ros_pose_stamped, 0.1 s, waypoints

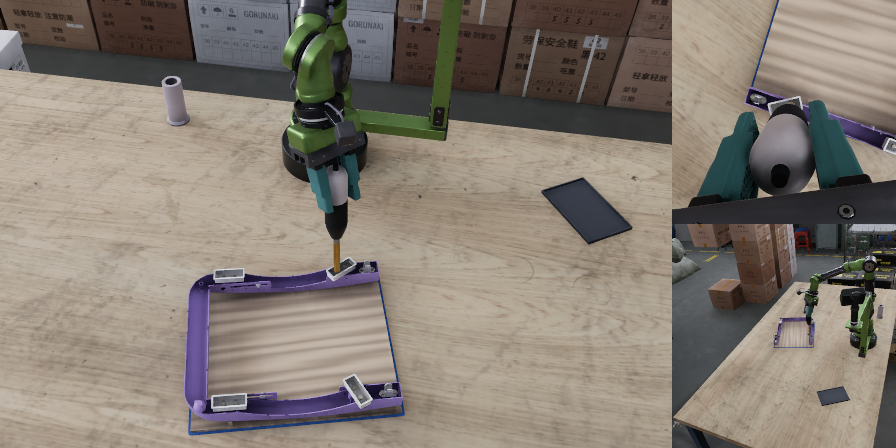R 341 90 222, 21 22 -95, 71 -71 -1, 38. Camera 1114 230 961, -69 -13 -71, -18 98 0
pose: {position: {x: 0.3411, y: 0.0897, z: 0.2217}, orientation: {x: -0.912, y: -0.378, z: -0.143, w: 0.064}}
gripper: {position: 0.0375}

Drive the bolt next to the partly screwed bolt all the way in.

pose: {position: {x: 0.3411, y: 0.0897, z: 0.2197}, orientation: {x: -0.912, y: -0.379, z: -0.146, w: 0.063}}
gripper: {position: 0.0005}
